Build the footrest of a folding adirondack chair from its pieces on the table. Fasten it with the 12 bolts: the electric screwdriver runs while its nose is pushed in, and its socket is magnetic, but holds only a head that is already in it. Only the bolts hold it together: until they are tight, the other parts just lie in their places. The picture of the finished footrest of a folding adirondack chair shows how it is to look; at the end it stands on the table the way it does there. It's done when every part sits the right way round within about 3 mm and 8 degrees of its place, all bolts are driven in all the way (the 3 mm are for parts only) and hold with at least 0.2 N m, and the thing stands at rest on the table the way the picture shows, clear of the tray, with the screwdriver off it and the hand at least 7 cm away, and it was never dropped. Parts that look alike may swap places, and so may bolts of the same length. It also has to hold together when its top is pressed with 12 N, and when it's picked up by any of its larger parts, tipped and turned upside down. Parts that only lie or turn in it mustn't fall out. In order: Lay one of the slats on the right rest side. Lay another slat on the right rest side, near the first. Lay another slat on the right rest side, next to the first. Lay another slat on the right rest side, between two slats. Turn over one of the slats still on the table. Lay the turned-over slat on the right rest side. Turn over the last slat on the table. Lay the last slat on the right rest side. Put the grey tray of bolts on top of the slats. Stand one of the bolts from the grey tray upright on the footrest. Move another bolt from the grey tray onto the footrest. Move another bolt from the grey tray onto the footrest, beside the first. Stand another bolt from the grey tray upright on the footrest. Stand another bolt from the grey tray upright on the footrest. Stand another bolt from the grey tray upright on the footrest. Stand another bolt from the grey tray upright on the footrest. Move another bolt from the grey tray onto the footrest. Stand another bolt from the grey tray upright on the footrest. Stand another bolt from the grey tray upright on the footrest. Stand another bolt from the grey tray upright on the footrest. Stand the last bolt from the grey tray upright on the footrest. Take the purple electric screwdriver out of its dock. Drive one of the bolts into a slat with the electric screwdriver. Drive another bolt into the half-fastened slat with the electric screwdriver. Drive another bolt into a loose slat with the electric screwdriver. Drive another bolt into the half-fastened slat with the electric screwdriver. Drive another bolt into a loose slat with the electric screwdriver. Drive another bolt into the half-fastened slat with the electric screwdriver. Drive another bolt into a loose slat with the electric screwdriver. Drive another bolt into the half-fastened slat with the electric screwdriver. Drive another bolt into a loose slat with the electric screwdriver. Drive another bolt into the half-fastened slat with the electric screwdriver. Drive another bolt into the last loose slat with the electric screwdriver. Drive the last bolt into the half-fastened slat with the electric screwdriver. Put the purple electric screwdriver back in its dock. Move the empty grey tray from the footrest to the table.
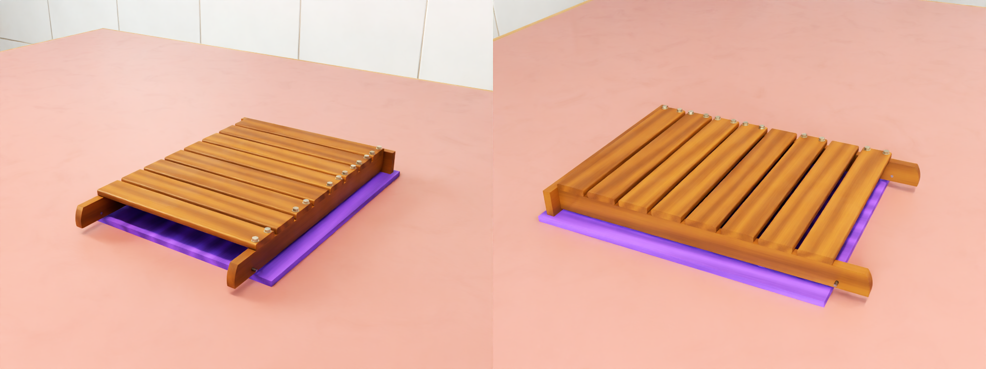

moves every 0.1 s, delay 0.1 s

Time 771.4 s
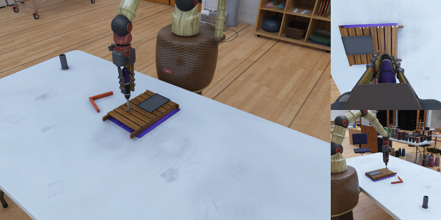C536 R456665523500600498434498425029e495527596

R500500502
R500500502
R500501502
R500502501
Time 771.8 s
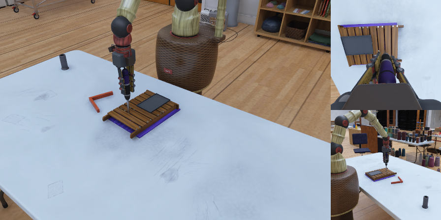C536 R456666523500600498434498425029e495528596

R500503501
R500504502
hold
R500503502
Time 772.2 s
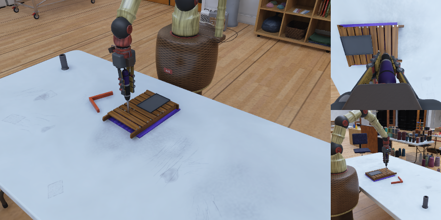C536 R456667523500600498434498425029e495528595

hold
hold
hold
hold
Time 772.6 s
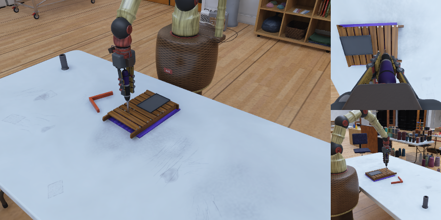C536 R456667523500600498434498425029e495528595

hold
hold
hold
hold
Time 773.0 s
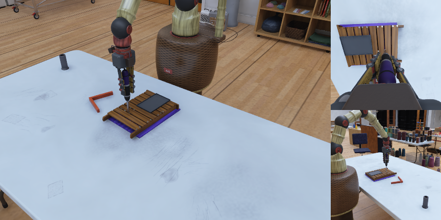C536 R456667523500600498434498425029e495528595

hold
hold
hold
hold
